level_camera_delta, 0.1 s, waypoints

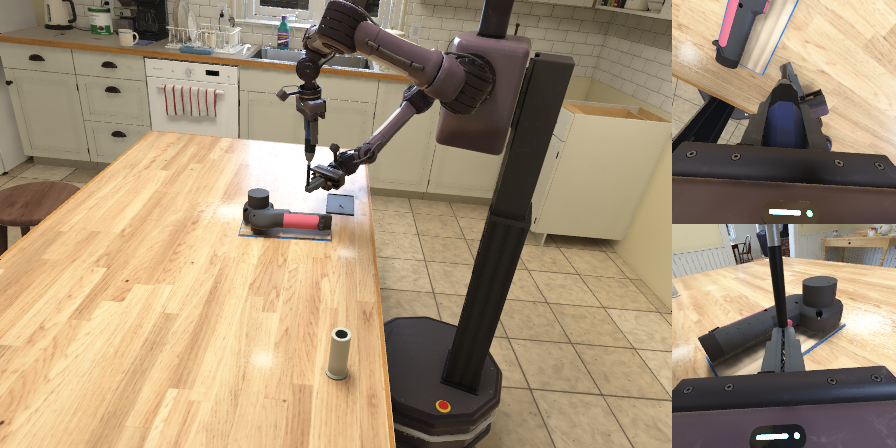R -28 631 1367, -59 14 -80, -80 0 60, 1. L -33 461 1360, 10 99 5, -44 0 90, 32. Base. Camera 725, 4 48 87, 100 -9 0

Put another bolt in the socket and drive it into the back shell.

R500500500500500500499 L499501500500465500468
